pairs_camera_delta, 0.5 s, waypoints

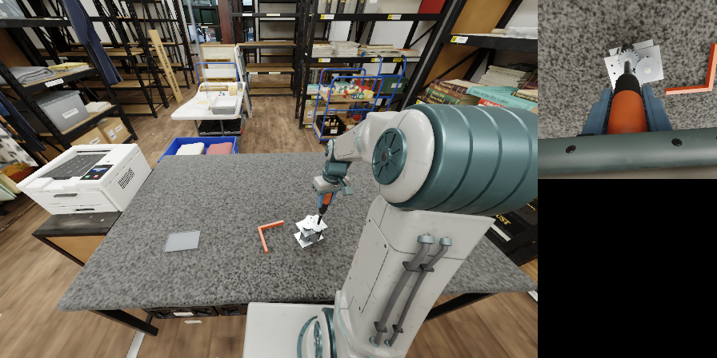R 207 87 664, 0 75 66, -96 19 -21, 32. Base. Camera 765, 0 -75 -66

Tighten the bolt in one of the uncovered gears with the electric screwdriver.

position x=-2 y=+6 z=+4 rotation rx=-0.1 ry=-0.1 rz=+0.1 grip=-32 | base forward=+0 left=+0 turn_left=+0.0
